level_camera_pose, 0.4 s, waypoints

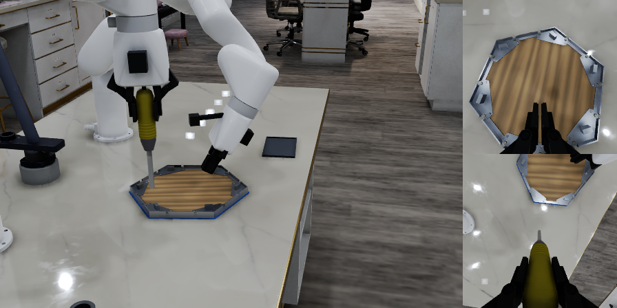R -171 320 983, 1 100 -1, 100 -1 5, 34. L -60 544 1219, -50 86 -11, -21 0 98, 4. Camera 620, -1 39 92, 100 2 0
R457580496501600499600499505034 L485636555450586489479500598004

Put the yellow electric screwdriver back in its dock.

R457580496501600499600499505000 L481636561460586468436500577007
